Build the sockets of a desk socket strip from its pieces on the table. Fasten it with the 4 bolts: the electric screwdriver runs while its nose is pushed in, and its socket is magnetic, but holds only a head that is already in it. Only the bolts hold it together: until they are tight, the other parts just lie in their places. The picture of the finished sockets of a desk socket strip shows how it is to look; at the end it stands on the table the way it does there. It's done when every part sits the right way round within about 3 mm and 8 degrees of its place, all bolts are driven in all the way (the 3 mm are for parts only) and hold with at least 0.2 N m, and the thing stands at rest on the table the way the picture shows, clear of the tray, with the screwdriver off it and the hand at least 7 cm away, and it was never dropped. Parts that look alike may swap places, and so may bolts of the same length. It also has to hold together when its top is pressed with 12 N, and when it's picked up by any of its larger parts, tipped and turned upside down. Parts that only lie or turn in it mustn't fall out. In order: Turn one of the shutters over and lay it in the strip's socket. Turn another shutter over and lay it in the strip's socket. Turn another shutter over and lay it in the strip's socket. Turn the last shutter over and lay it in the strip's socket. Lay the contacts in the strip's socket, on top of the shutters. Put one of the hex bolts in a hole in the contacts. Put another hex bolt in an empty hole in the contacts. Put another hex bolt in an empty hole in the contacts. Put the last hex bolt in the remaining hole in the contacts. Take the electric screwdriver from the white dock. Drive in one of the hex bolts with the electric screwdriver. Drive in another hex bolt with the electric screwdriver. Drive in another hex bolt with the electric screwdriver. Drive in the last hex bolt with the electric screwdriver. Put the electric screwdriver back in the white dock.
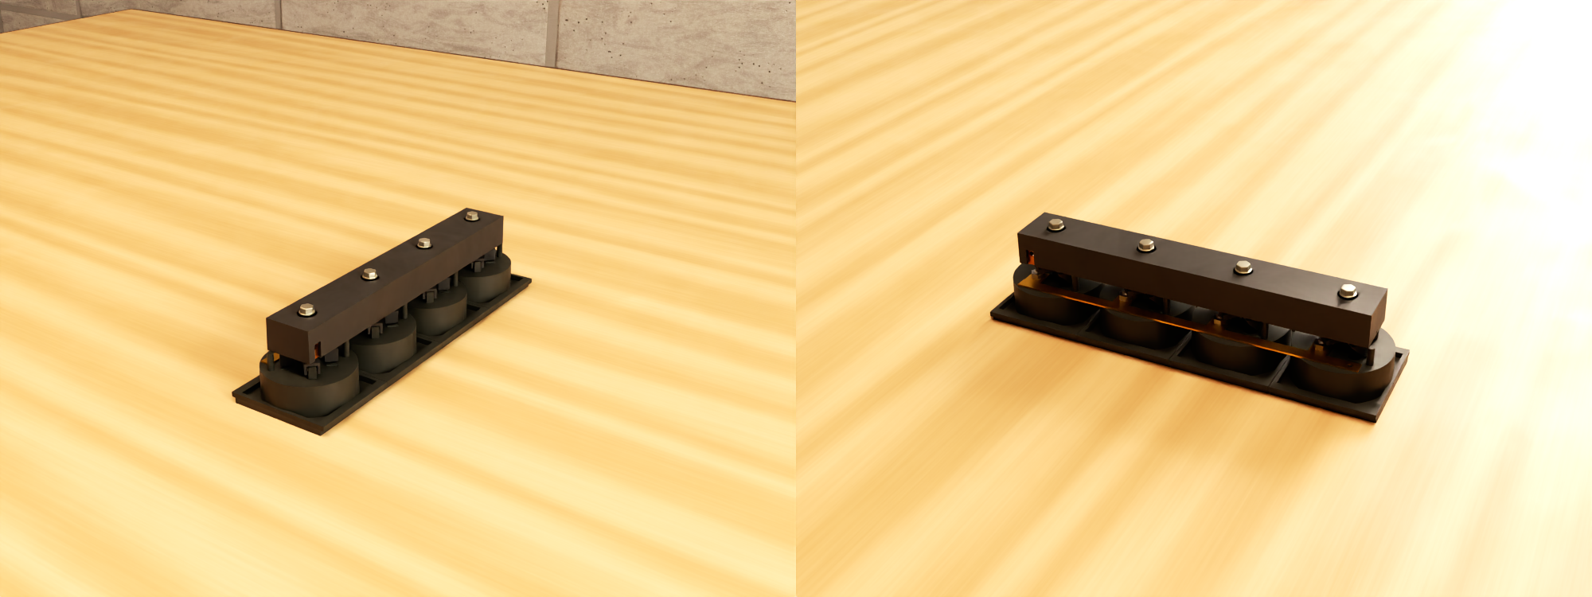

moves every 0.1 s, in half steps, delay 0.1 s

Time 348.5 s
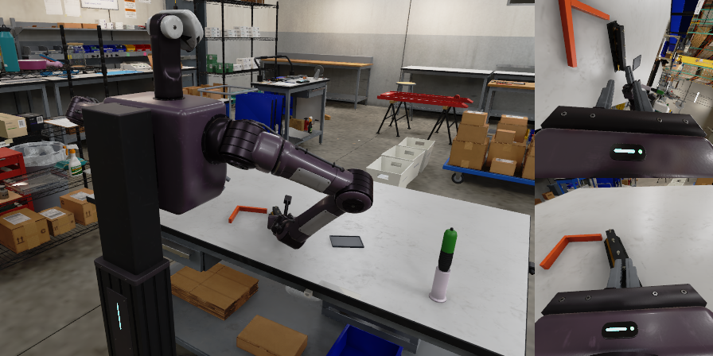C521 R521670580507535593600503491006e556596474 L466642599585550486550413493032e341571590

hold
hold
hold
hold
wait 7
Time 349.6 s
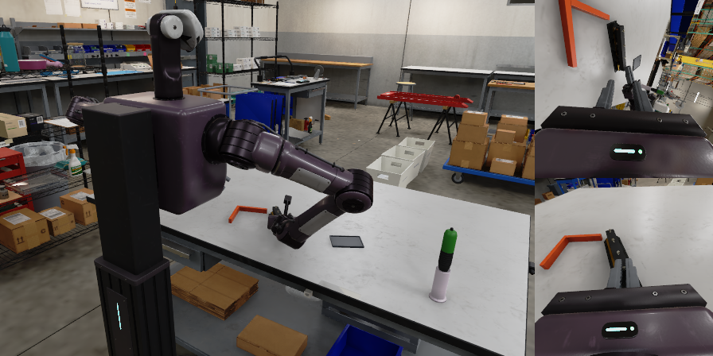C521 R521670580507535593600503491006e556596474 L466642599585550486550413493032e341571590

hold
hold
hold
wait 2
R500498497501500499514
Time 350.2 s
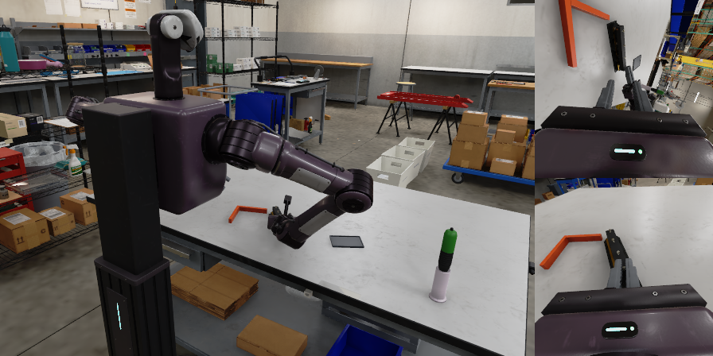C521 R521670580507535593600503491006e556596474 L466642599585550486550413493032e341571590

R500498497501500499508
hold
hold
R499500499
